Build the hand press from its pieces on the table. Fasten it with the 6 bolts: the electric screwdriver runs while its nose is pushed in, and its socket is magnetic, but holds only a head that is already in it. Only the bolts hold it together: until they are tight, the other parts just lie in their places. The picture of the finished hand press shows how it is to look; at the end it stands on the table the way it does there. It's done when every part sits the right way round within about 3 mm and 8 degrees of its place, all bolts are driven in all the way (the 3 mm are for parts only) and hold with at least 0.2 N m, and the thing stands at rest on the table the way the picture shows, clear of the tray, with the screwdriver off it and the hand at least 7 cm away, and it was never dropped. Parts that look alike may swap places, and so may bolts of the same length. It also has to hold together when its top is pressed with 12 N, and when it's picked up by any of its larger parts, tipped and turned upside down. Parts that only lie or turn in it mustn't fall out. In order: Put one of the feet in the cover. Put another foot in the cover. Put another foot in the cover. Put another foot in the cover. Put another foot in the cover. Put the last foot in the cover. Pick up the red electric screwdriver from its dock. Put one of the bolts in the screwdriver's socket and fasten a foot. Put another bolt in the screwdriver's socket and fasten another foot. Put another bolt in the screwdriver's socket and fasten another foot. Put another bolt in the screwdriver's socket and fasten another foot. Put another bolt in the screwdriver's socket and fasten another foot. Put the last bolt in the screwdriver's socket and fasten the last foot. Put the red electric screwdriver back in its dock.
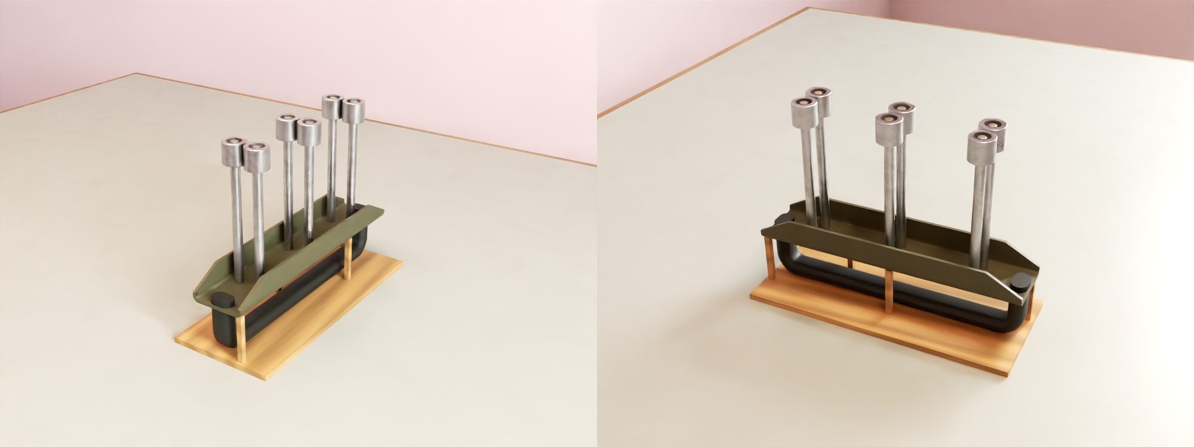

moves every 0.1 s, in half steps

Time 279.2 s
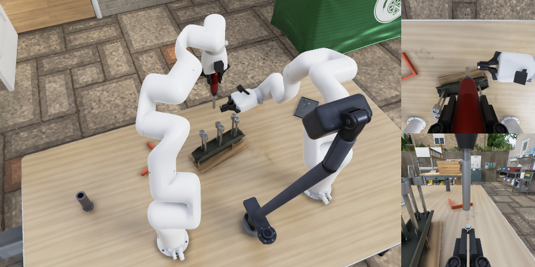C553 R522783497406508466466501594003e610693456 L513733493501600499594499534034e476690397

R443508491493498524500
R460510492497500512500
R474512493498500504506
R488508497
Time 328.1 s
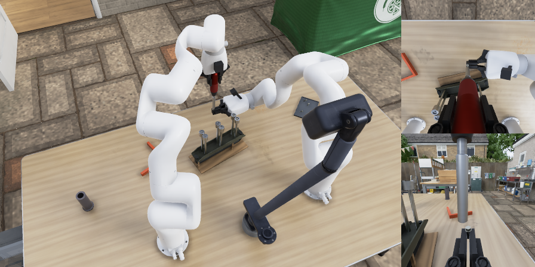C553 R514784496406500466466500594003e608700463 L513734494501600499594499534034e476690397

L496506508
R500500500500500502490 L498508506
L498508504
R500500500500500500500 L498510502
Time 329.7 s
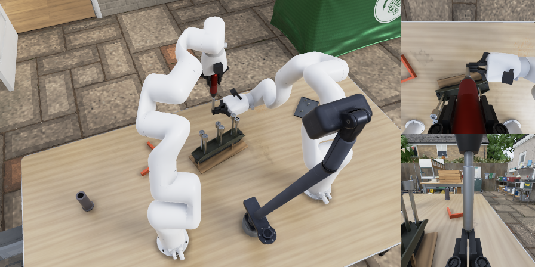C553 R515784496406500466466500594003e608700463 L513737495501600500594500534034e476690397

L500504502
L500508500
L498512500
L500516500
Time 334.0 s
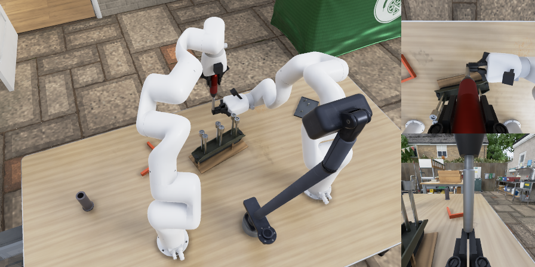C553 R515784496406500466466500594003e608700463 L513737495501600499594500534034e476691397

R500500500500500500510
hold
hold
R502500502
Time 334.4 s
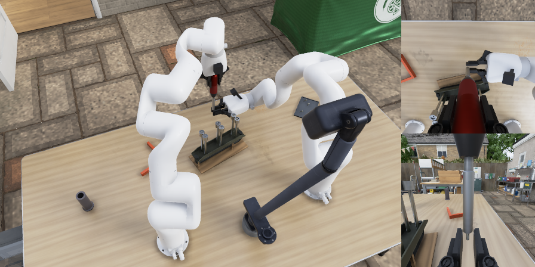C553 R514784496406500466466500594016e608700463 L513738495501600499594500534034e476691397

R512504503
R524506509 L500494500
R531506513 L500488492
R529500511 L501476484
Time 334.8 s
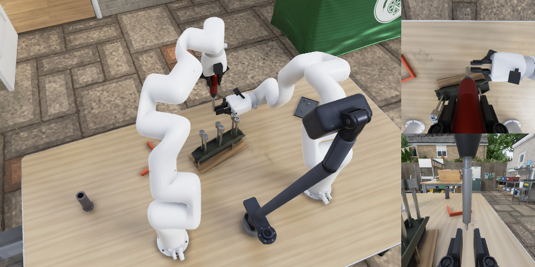C553 R519785498406500466466500594016e610700463 L513737495501600499594500534034e476690397

R526486507502500496500 L506456464
R528472509504500490500 L511444441
R541466512509498478500 L514436425
R561476515514498461500 L514438419
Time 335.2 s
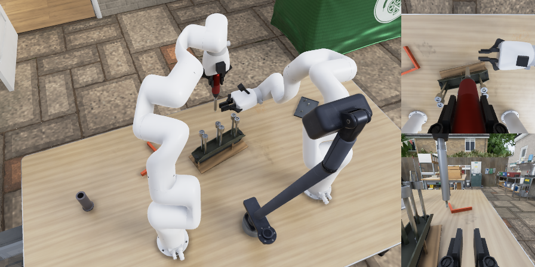C553 R526781499406509466466500594016e612694457 L515726483501600500594499534034e475684387

R581484520521500441500 L514444415
R595494519526500425495 L516444409
R599500525528500419500 L518458411
R595510523526500419500 L514480421
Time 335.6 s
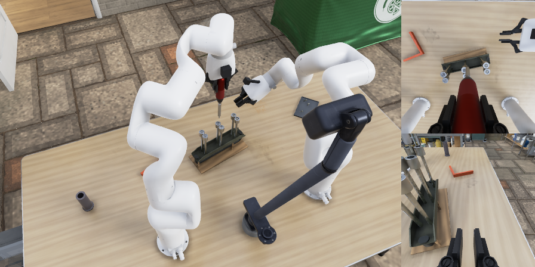C553 R543779504419552471466500594016e615681437 L518716466501600500594499534034e474678372

R581508522525508427506 L509504447
R575508522521518433500 L505514474
R575514520515534433500 L502514492
R579516520511548431500
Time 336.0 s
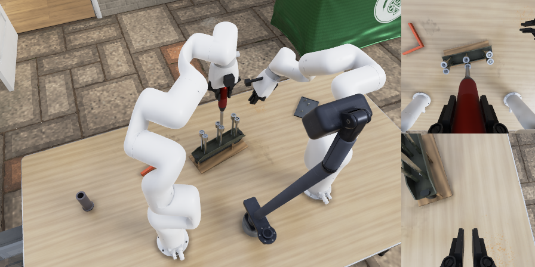C553 R563782509460591490481502598012e617677425 L520718457501600499594500534034e474677365

R581512522505558434500
R583514520499566440500
R577516518496566456500
R571518517495566474500
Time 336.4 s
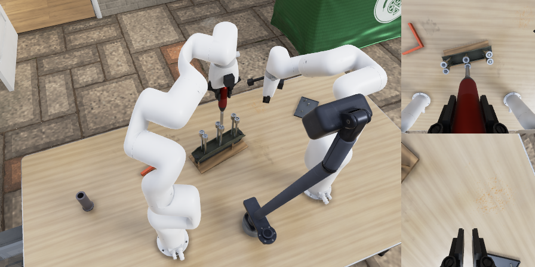C553 R580784513498600500527501596012e617677425 L520717457501600499594499534034e474677365

R575518518495574488500
R579522520498582496500
R583522522500588498500
R581524518500588500500
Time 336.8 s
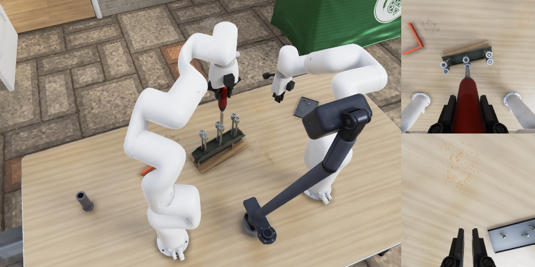C553 R597789518502600497577500564012e618678428 L520717457501600499594499534034e474677365

R581526518500588500500
R585528520500588500500
R585530522500588500500
R593534522500590500500
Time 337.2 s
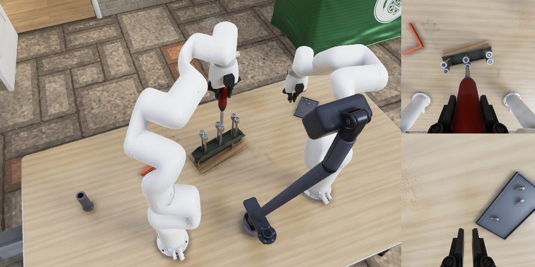C553 R615795523500600495600500501012e620680434 L520717457501600499594499534034e474677365

R587534520500578500500
R585534520500568500500
R569532517500550500500
R549526512502532498500
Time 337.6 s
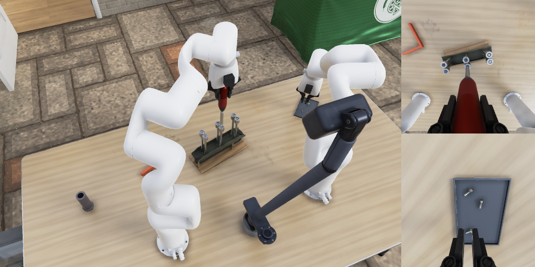C553 R633802527497600495588500452012e621683442 L520717457501600499594499534034e474677364

R534520508502516498500
R524518507
R514514503
hold
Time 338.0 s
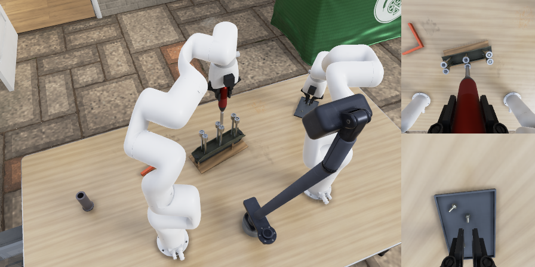C553 R639806528497600496584500445012e622685446 L520717457501600499594499534034e474677365

hold
hold
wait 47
L500500500
R500508502 L500506498
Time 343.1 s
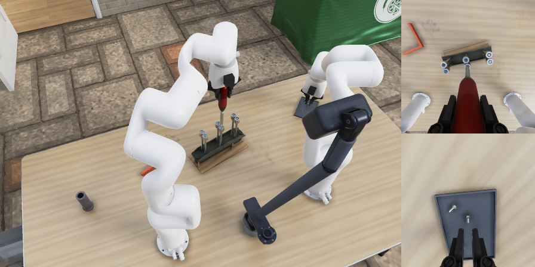C553 R639806528498600496584500446012e622685446 L520717457501600499594499534034e474677365

R500518502 L500512498
R500524500 L500510500
R502524502 L500508500
R502520502 L500504500
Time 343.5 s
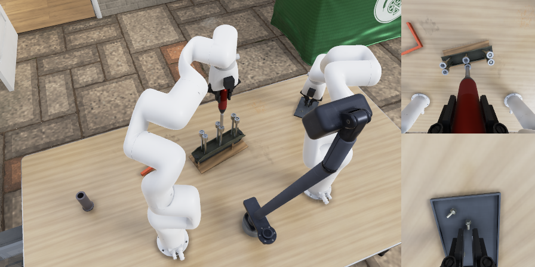C553 R639811529498600496584500446012e622686449 L520720456501600499594499534034e474677364

R500512498 L500504498
R500506500 L500502498
R500506500 L500500500
R500504500
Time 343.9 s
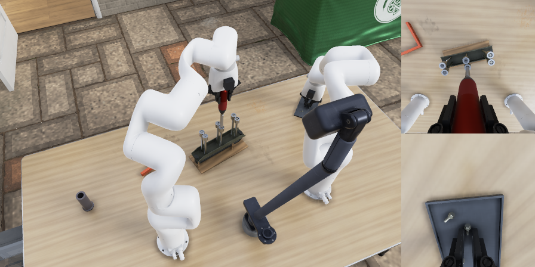C553 R639813528498600496584500446012e622687450 L520721456501600500594499534034e474677363

hold
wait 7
R500500500500500500494
R500500500500500500494
R500500500500500500494
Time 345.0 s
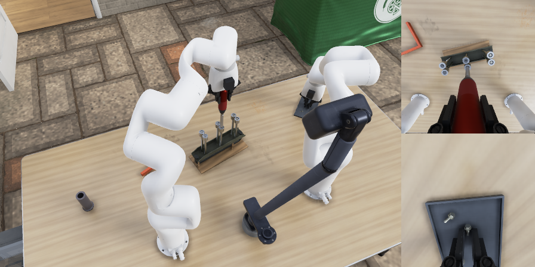C553 R639813529498600497584500446008e622687450 L520721456501600499594499534034e474677363

R500500500500500500492
hold
hold
hold
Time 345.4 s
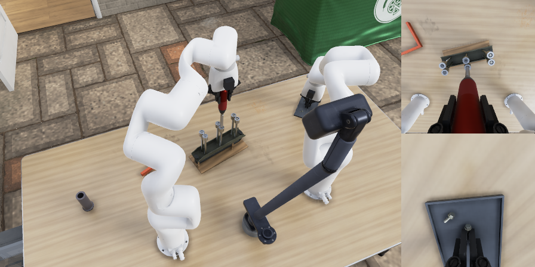C553 R639813528498600497584500446003e622687450 L520721456501600499594499534034e474677363

hold
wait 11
L500500500
L500506500
L500512500
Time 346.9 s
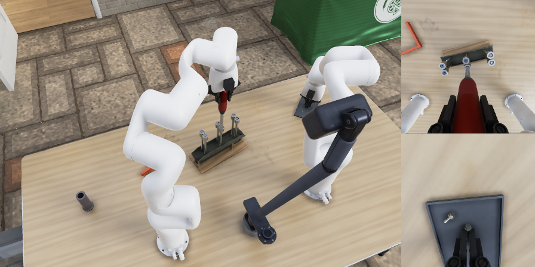C553 R639813529498600497584500446003e622687450 L520722456501600499594499534034e474677363

L500512500
L500512500
L500516500
hold
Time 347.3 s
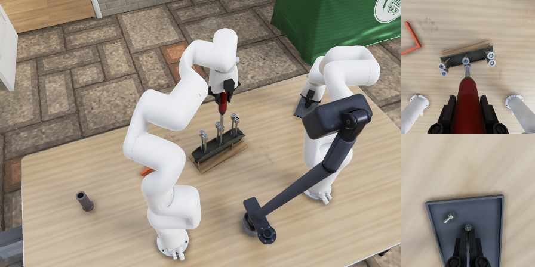C553 R639813529498600497584500446003e622687450 L520723456501600499594500534034e474677363

L500514500
L500514500
L500516500
hold
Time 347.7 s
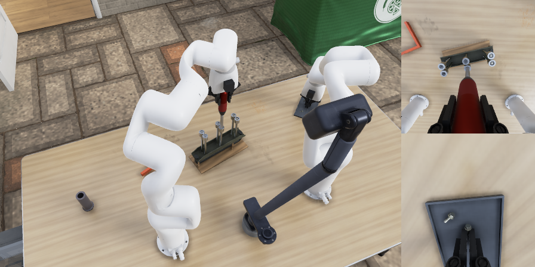C553 R639813529498600497584500446003e622687450 L520724456501600499594500534034e474677363

L500516500
hold
L498516500
hold
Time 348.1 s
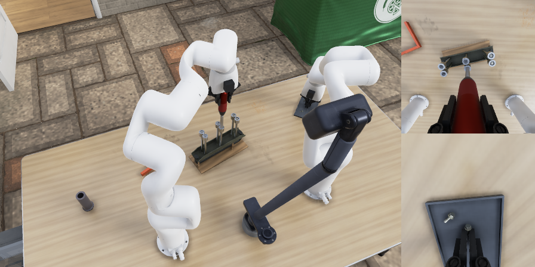C553 R639813529498600497584500446003e622687450 L520724456501600499594499534034e474677363

L500516500
L500516500
L500516500
L500518500
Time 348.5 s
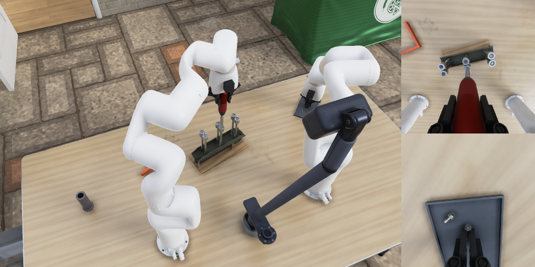C553 R639813529498600497584500446003e622687450 L520724456501600499594499534034e474676362

hold
hold
hold
hold
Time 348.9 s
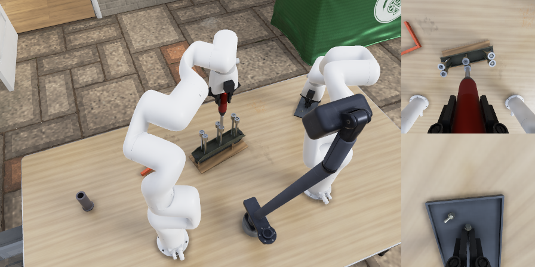C553 R639813529498600497584500446003e622687450 L520724456501600499594500534034e474676363

hold
hold
L500518500
hold
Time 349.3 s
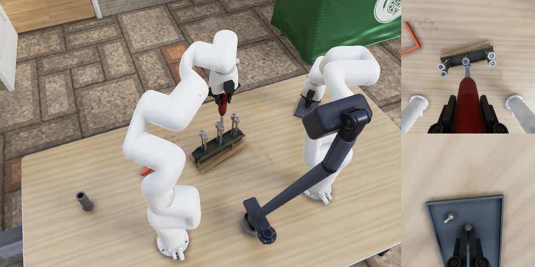C553 R639813529498600497584500446003e622687450 L520724456501600499594500534034e474676362

hold
hold
hold
hold
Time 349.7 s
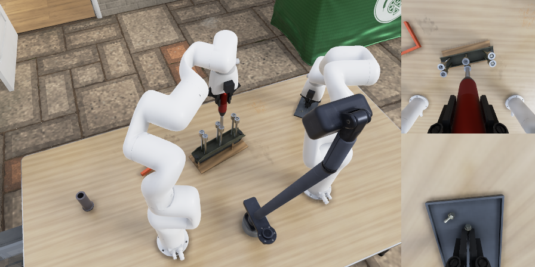C553 R639813529498600497584500446003e622687450 L520725456501600499594500534034e474676362

L498516500
L498518500
hold
hold
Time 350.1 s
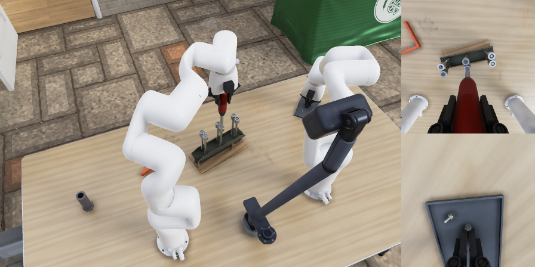C553 R639813529498600497584500446003e622687450 L520725456501600500594499535034e474676362

hold
hold
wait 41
R500496500 L500512500
R498484500 L500500500
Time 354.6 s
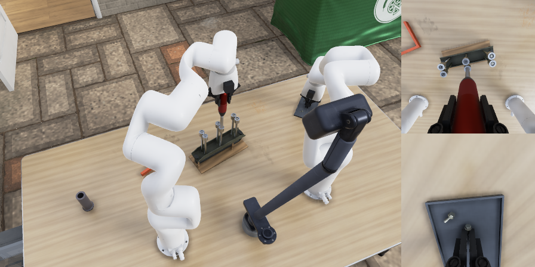C553 R639813528498600497584500446003e622687450 L520725456501600499594499534034e474676362

R494472498500498500500 L500480500
R482468497500494500500 L498456506
R466468492498486500500 L495436522
R445462487498470500500 L489448555
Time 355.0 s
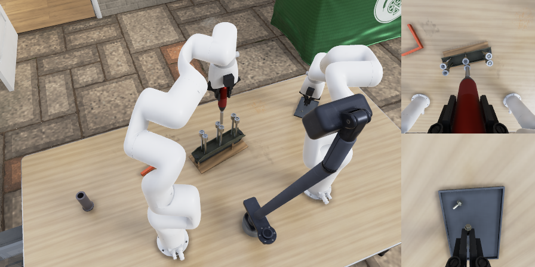C553 R635806527498600496587500450003e621684445 L520716459501600500594499534034e474677366

R433460483500454500500 L486484579
R417460480500436500500 L482508593
R409458478498422500500 L484524593
R403458477498412500500 L484542591
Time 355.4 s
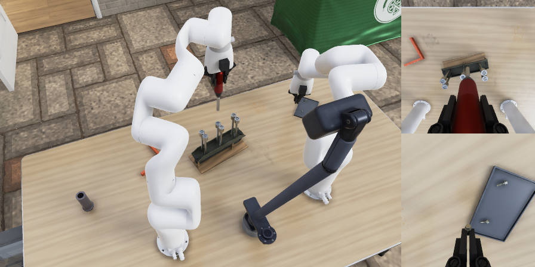C553 R617797523499600496600500494003e620680435 L516717477501600499594500534034e476683385

R409462476498412500500 L484554583
R409466476500410500500 L489558569
R409466478500408500500 L493558552
R413472478498412500500 L497544526
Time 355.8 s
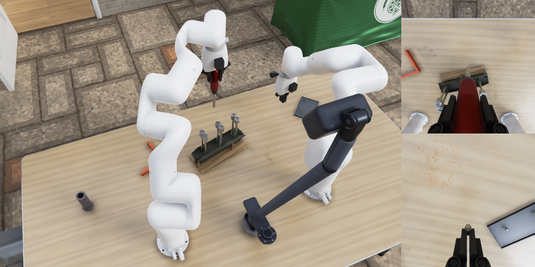C553 R598790518503600497581500559003e618678429 L513730492501600499594500534034e477690397

R413472480500414500500 L500524510
R419476482500422500500 L500508502
R425480484500430506500
R429482483505436518500
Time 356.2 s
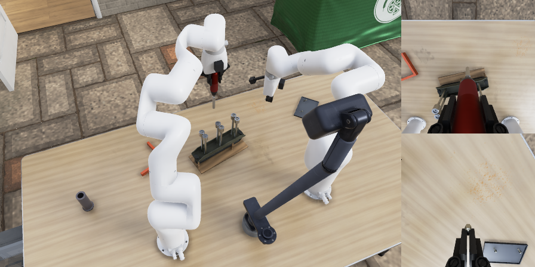C553 R580784514503600499533500594003e617678426 L513733493501600499594499534034e476690397

R429486481506442534500
R421484480502440550500
R417482480499440562500
R417484480491446566500
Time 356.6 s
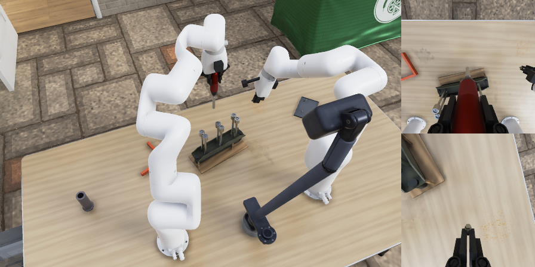C553 R563780509471596495487501599003e617677423 L513733493501600499594499534034e476690397

R415486480485458571500
R417488480479476571500
R417488480477492571500
R403490477472498579500
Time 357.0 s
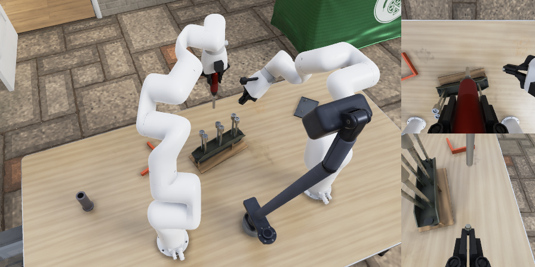C553 R544778504431568474465500594003e615680433 L513733493501600499594499534034e476690397

R397494475470502584500
R399504475470502580500
R407514478475502569500
R427524483481504553500
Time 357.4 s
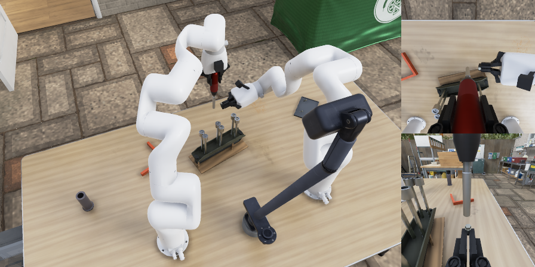C553 R525777499409522465464500593003e611691453 L513733493501600499594499534034e476690397

R449530490488504535500
R470530493493502516500 L500498500
R484524497496502504506
R494512498
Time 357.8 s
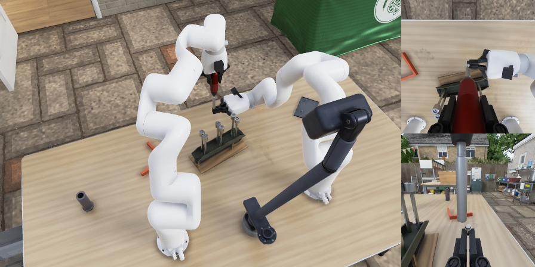C553 R515784496406499466466500594003e608700463 L513733493501600499594499534034e476690397

hold
hold
hold
R500502500
hold
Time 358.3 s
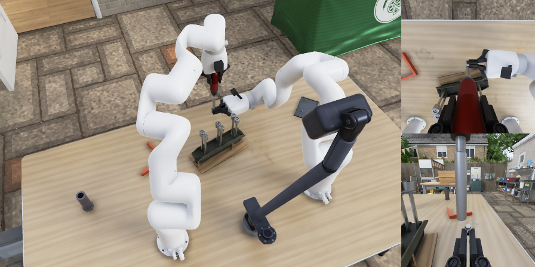C553 R515784496406499466466500594003e608700463 L513733493501600499594499534034e476690397

hold
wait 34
R500500500500500500509 L500500502
L502502506
L502504510
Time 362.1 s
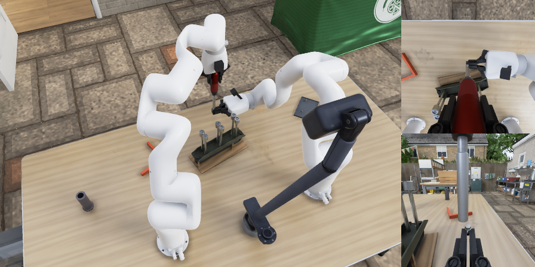C553 R515784496406499466466500594003e608700463 L514734494501600499594499534034e476690397

L502506510
L502506510
L502510504
L498512500
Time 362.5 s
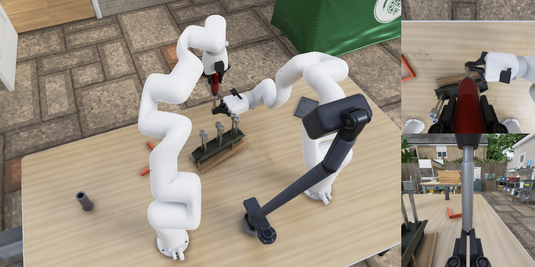C553 R515784496406499466466500594005e608700463 L514736496501600499594500534034e477692399

L498506500
L500506500
R500498500
L500500500
